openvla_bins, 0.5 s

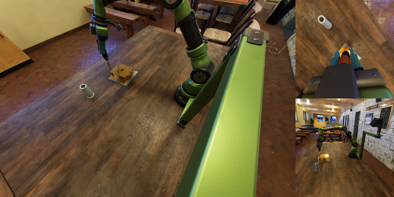R -265 -279 564, -30 65 70, -45 -74 50, 34. Camera 534, 0 -55 -83

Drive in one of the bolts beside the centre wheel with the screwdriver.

128 130 130 128 128 128 0
